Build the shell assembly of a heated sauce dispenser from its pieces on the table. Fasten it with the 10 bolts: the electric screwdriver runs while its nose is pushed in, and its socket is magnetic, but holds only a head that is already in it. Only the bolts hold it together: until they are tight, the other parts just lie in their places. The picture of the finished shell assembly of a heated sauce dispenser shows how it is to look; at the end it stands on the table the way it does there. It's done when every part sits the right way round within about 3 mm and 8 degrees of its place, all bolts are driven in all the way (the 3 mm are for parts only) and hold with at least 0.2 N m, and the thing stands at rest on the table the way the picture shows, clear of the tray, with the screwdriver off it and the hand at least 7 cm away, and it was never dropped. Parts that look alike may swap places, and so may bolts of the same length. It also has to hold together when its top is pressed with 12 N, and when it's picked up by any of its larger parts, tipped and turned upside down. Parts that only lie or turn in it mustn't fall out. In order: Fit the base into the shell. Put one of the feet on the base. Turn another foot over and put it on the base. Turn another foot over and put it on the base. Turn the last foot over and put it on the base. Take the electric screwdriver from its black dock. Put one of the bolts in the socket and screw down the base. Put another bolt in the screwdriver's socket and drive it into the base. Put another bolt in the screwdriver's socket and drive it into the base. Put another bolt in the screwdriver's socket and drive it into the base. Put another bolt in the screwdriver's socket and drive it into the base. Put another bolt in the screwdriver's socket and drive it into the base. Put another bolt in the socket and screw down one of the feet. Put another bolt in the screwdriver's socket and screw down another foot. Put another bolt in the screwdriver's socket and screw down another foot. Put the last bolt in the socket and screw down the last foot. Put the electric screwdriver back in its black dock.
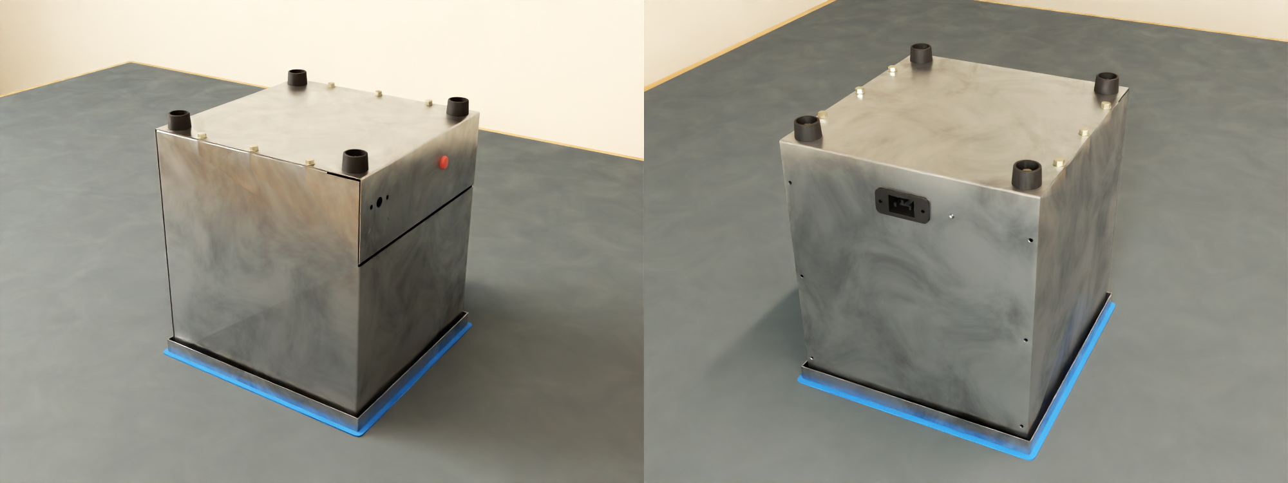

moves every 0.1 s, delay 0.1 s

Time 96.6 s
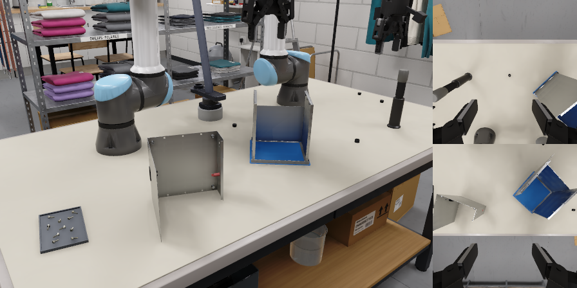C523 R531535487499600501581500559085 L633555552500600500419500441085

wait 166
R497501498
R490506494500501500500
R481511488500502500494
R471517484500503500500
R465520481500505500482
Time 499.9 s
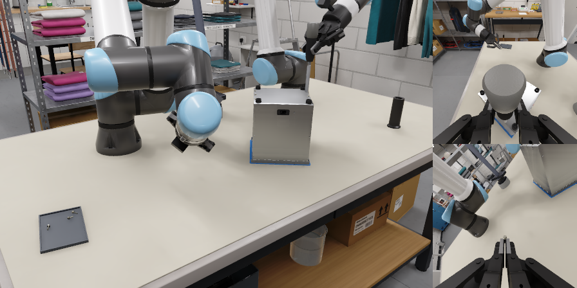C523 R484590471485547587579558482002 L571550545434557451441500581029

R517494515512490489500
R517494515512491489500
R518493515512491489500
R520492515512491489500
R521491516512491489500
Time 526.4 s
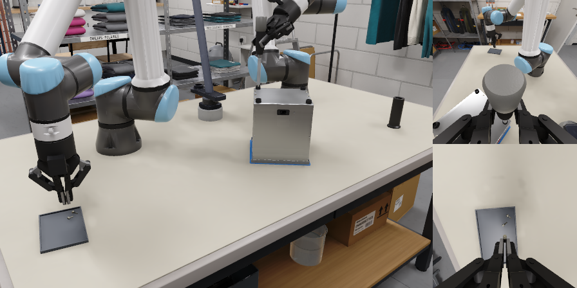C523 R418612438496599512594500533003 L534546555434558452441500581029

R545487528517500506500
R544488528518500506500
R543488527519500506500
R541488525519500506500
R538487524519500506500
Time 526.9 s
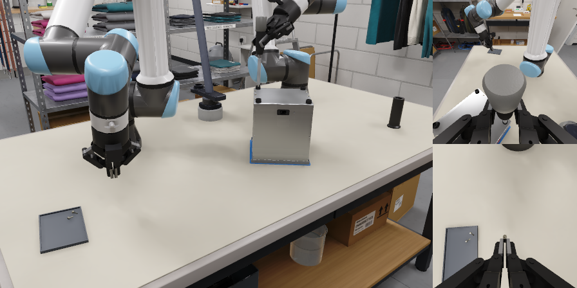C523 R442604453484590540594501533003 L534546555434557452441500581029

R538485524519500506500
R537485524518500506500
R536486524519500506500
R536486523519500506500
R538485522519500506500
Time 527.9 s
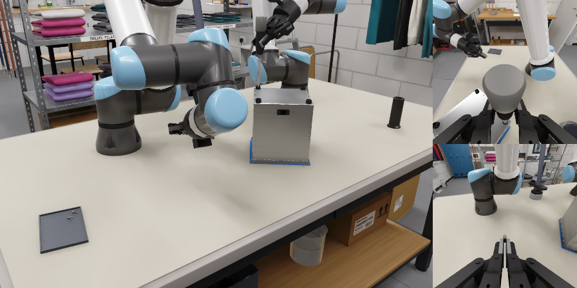C523 R483588477467542584593501536003 L534546555434557452441500581029

R545487528517501506500
R544487530516501506500
R542485532514501505500
R536487531512501504500
R527491532508501503500
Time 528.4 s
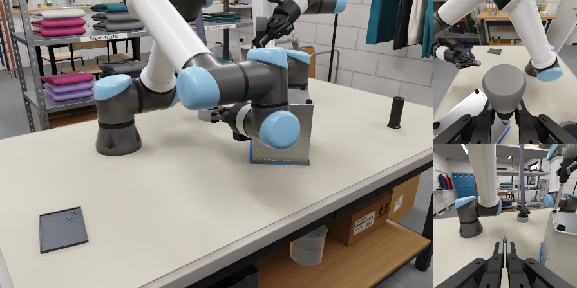C523 R507580492463514592593501537003 L534546555434558452441500581029

R515496529505501502500
R504498523
R498501516
R497501507
hold
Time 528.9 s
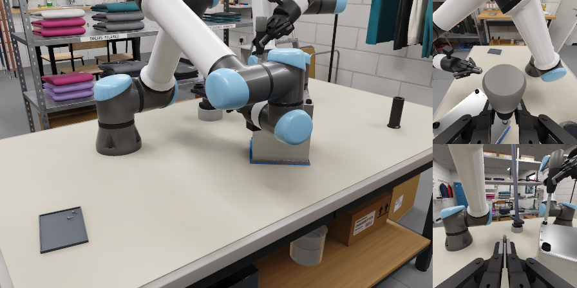C523 R514577505463506593593501537003 L534546555434557452441500581029

hold
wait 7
L500501500
L500499500
L500498500
L500497500
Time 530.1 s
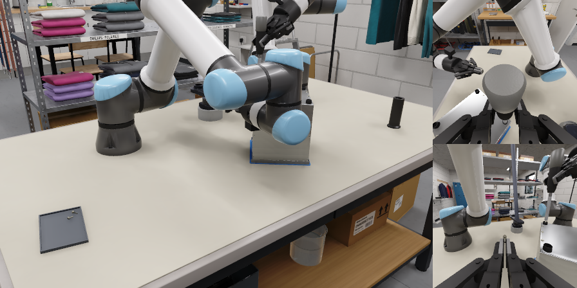C523 R513577506464506593593501536003 L534546556434557452441500581029

L499497500
hold
L500500500
hold
hold
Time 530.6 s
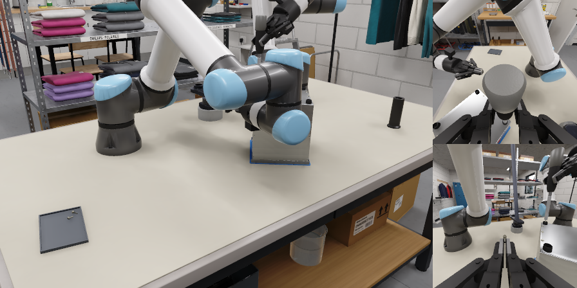C523 R513577506464506593593501536003 L534546556434557452441500581029

L500500500
hold
L500501500
hold
L501501500
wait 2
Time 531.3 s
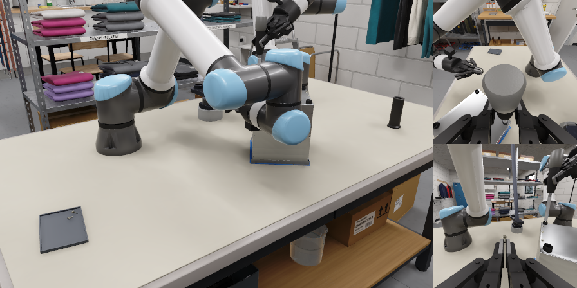C523 R513577506464506593593501536003 L534546555434557452441500581029

hold
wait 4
L499501501
L499501502
L499501501
hold
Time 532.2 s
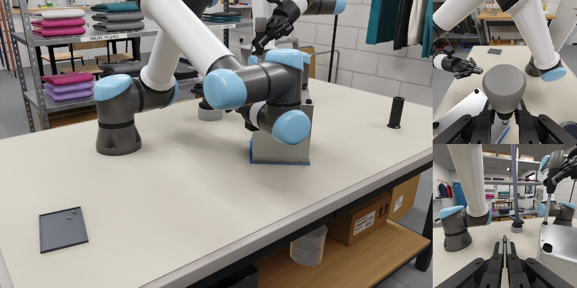C523 R513577506464506593593501536003 L533547556434557451441500581029

L500501501
L500501501
L500502501
L501502500
hold
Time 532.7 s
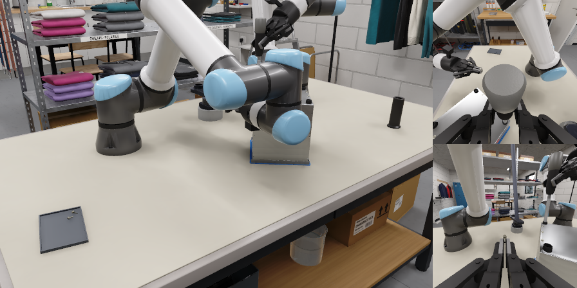C523 R513577506464506593593501536003 L533548556434557451441500581029

L501501499
L501501500
L501501501
L499501501
L498502501
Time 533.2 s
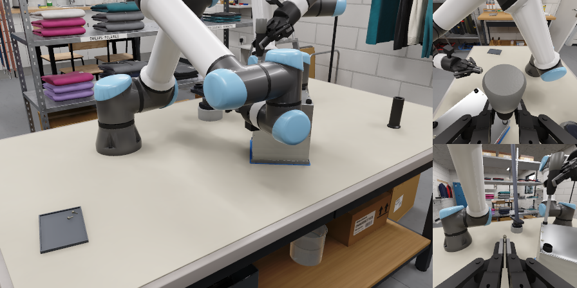C523 R513577506464506593593501536003 L534548556433556451441500581029

L498501501
L498501500
L499501499
L499501498
L500501498
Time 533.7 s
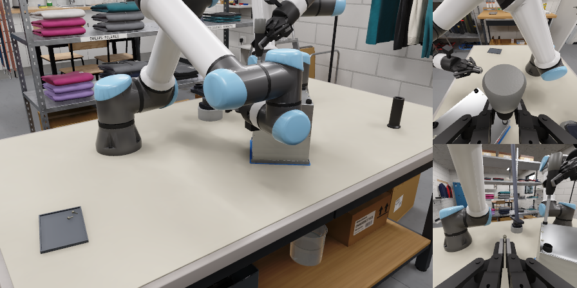C523 R513577506464506593593501536003 L533548556434558451441501581029

L501501499
L502501500
L502501502
hold
L499502501
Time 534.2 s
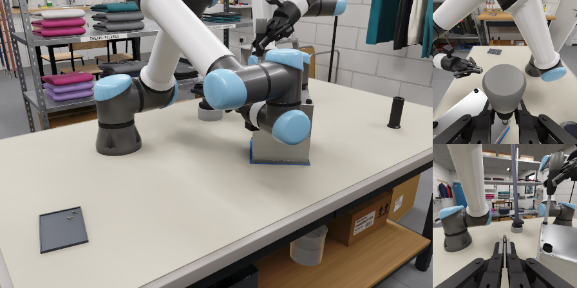C523 R513577506464506593593501536003 L534548556433556451441500581029

L498503500
L499504500
L499504500
L499504500
hold
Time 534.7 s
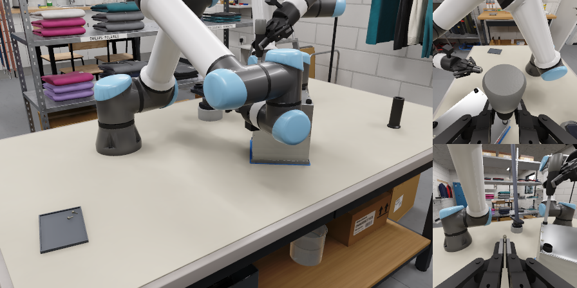C523 R513577506464506593593501536003 L533549556434557451441501581029

hold
hold
L500503499
hold
hold
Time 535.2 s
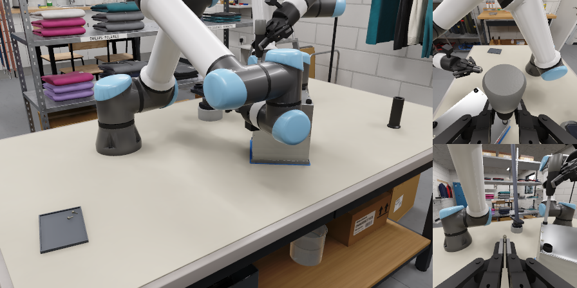C523 R513577506464506593593501536003 L533549556434557451441501581029

L500503500
hold
hold
L500503499
hold
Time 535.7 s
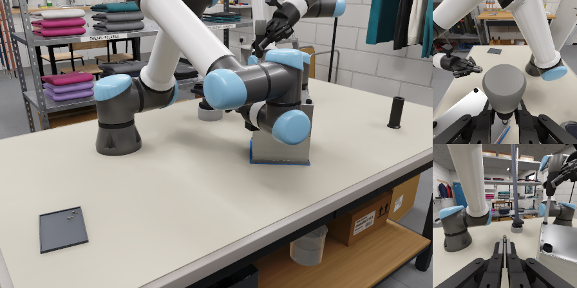C523 R513577506464506593593501536003 L534549556434557451441500581029

hold
hold
hold
hold
hold
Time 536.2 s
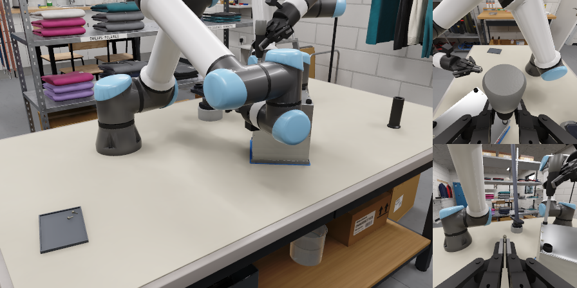C523 R513577506464506593593501536003 L534549556434557452441500581029

hold
hold
hold
hold
hold
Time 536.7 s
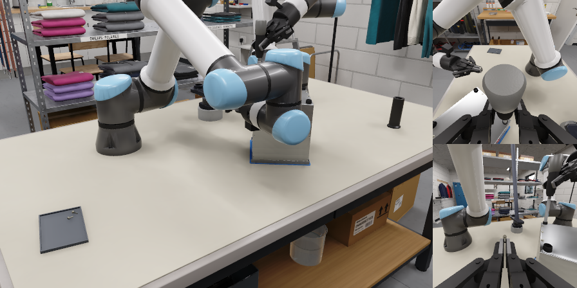C523 R513577506464506593593501536003 L534549556434557452441500581029

L500503500
L500504500
hold
L499503500
hold
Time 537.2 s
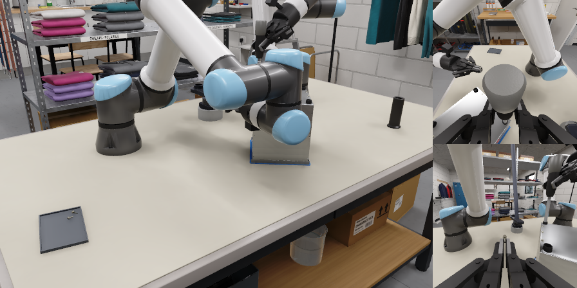C523 R513577506464506593593501536003 L534549556434557451441500581029

hold
L499503500
hold
hold
L499503500
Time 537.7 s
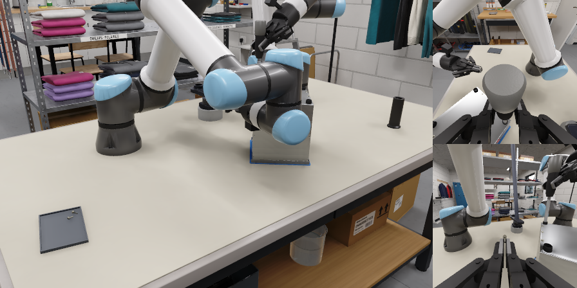C523 R513577506464506593593501536003 L533549556434557451441501581029

hold
hold
hold
hold
hold
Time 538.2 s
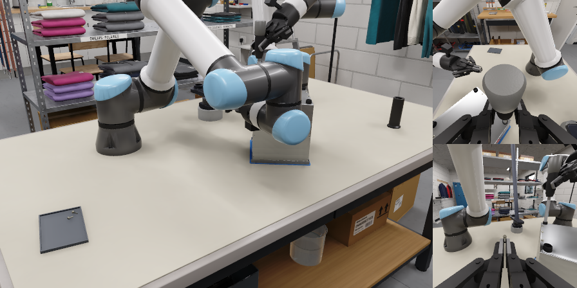C523 R513577506464506593593501536003 L533549556434557451441501581029

hold
hold
hold
hold
hold
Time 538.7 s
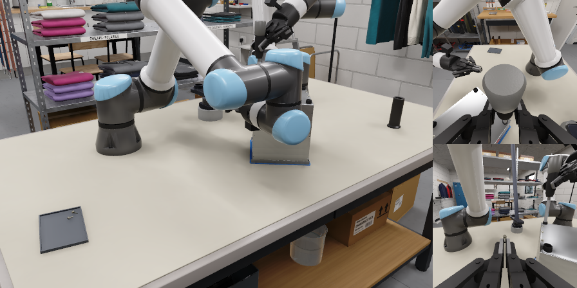C523 R513577506464506593593501536003 L533550556434557451441501581029

hold
hold
hold
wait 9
L499497499
L499486497
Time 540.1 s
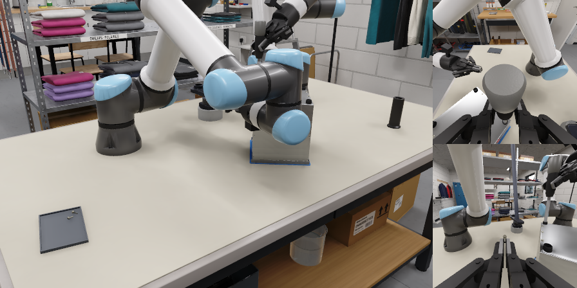C523 R513577506464506593593501536003 L533550556434557451441501581029

L495479487
L489476472
L484482461
L481487457
L480491455
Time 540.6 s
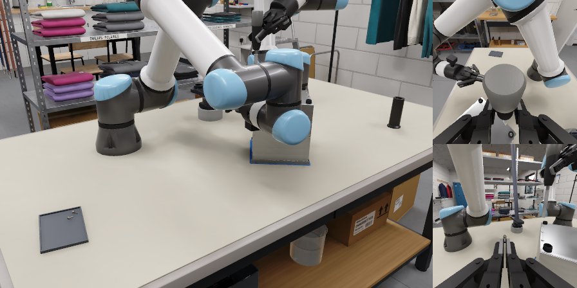C523 R513577506464506593593501536003 L529541545434558452441500581029

R500500500 L479493453
L479495453
L480496454
L482496458
L484496464
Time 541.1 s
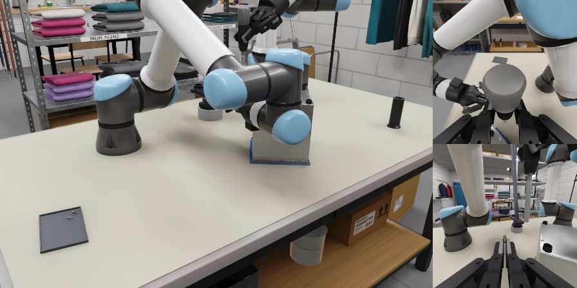C523 R513577506464506593593501536003 L517538521434558453441499581029

L488499473
L493504484
L497506492
L500504498
L501502501
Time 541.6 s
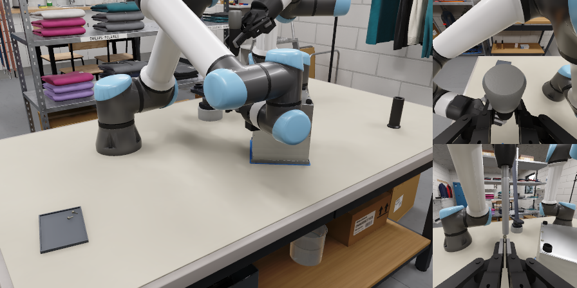C523 R513577506464506593593501536003 L511539508434557452441500581029

L501502501
hold
L501502499
R500499500
hold
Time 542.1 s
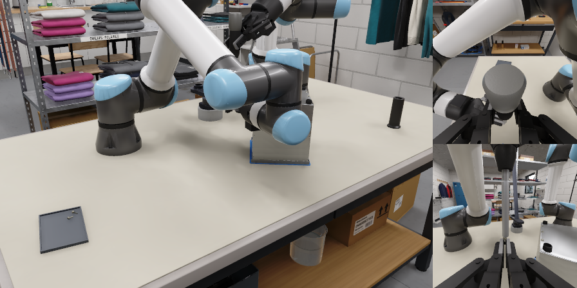C523 R513577506464506593593501536003 L512540508434557452441500581029

hold
hold
hold
hold
L500502500
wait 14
L500503499
L500505499
L500505499
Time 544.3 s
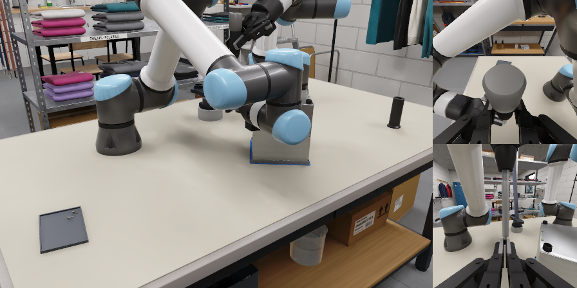C523 R513577506464506593593501536003 L512540508434557452441500581029

L500505500
hold
hold
hold
L500502499
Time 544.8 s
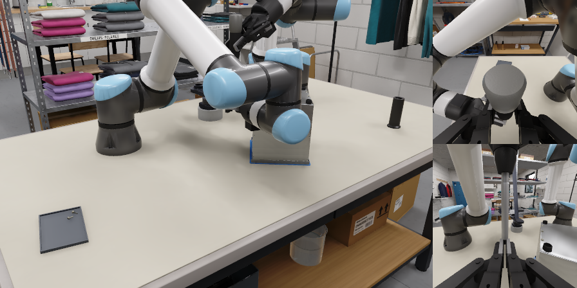C523 R513577506464506593593501536003 L512541508434557451441500581029

L500500499
L500499500
hold
hold
hold
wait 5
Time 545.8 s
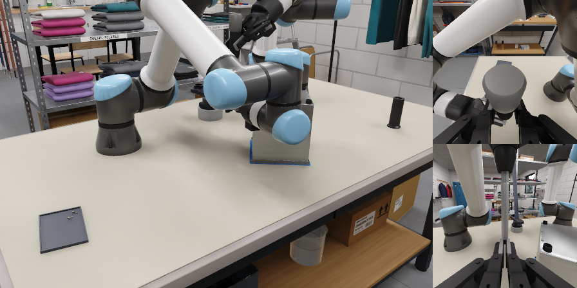C523 R513577506464506593593501536003 L512541508434557451441500581029

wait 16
R500500500500500500504
hold
L500499500
R500499500 L499498500
hold
hold
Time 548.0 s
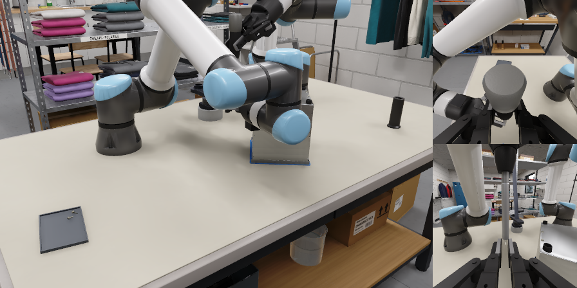C523 R513577506464506593593501536010 L512541508434557452441500581029

R500500499 L500498501
R499503489500499499500 L504491501
R496506479500497497500 L511484502
R485511474500494493500 L526486505
R473513474500490490500 L539494507
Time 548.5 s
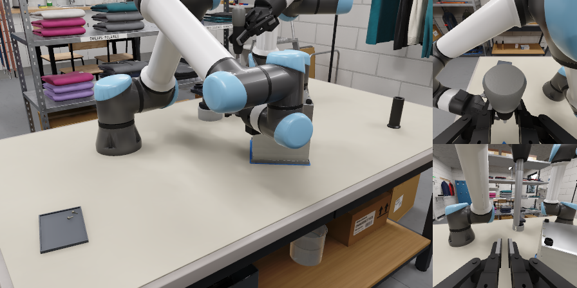C523 R512579500461507592592498539010 L515536508434557452441500581029

R468512476499487488500 L548498508
R469510479498486486500 L549501508
R471510483498486486500 L551503508
R472511484499486486500 L552505508
R473509486499486487500 L551507508
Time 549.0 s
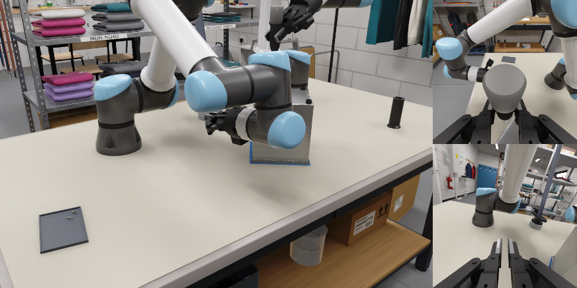C523 R495585488445520581578478558010 L541537513434557451441500581029

R473508487498486487500 L549507508
R474509487498486486500 L544507507
R476509487498486486500 L536507506
R476510487498486486500 L524509503
R476510489498486486500 L511510501
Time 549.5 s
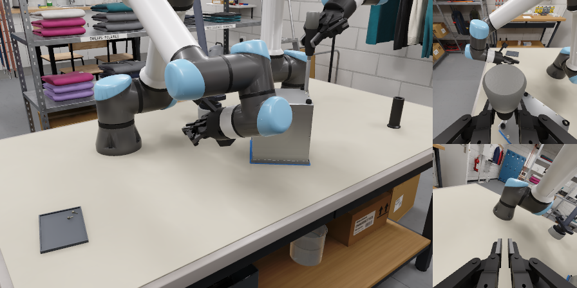C523 R481590481435536567555462575010 L564541516434557451441500581029

R477509489498486486500 L504508500
R479508488498486486500
R479508487498486486500
R479508487498486486500 L500499500
R480508487498486486500
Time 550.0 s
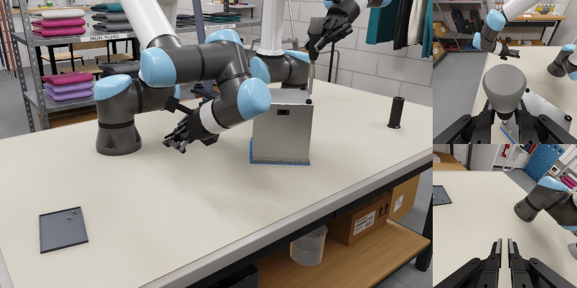C523 R469595475433555550524453585010 L566543516434557452441500581029

R479509488498486486500
R480508489498486486500
R480508488498486486500
R481508488498486486500
R480508489498486486500
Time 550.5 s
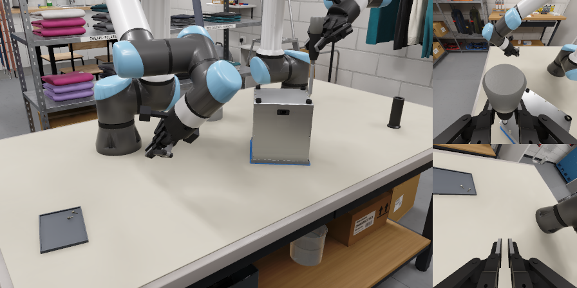C523 R458600468439572533491453588010 L566543516434557452441500581029

R480508488498486486500
R480508487498486486500
R479508487498487486500
R478508487498487486500
R478509488498486486500
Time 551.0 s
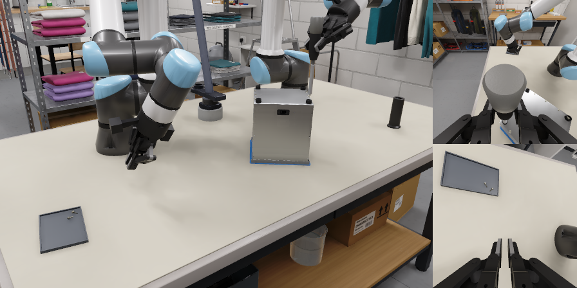C523 R447605461454587518459461582010 L566543516434557452441500581029

R479510488498486487500
R478510487498486486500
R477509485498487486500
R475509485498487487500
R472512485498487487500
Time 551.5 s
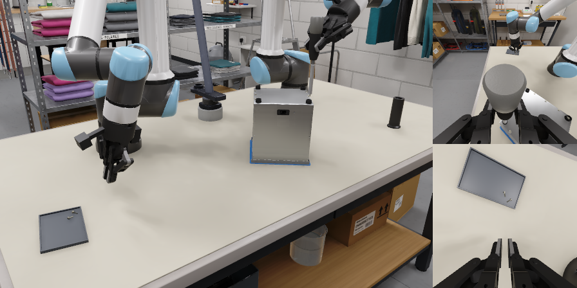C523 R435610454475596507432477570010 L566543516434557452441500581029

R470514484498487486500
R469516484498488487500
R470519484499489489500
R474520485499492492500
R483519489499495495500
